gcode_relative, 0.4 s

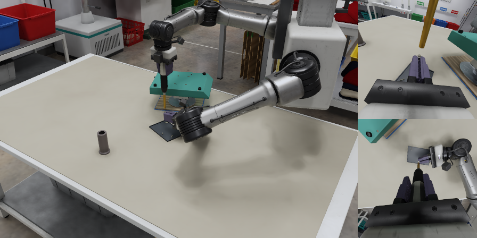R 543 7 300, -4 -10 -99, -93 38 0, 28. L 536 21 84, 95 -29 -6, -29 -96 0, 2. Base. Camera 228 1299 899, 17 -83 -53, -98 -19 -1

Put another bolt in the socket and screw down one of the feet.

T1 G91 G1 X-0.5 Y-1.1 Z-12.6 A0.0 B0.0 C0.0 S0.1
T2 G91 G1 X0.0 Y0.0 Z0.0 A0.0 B0.0 C0.0 S5.6
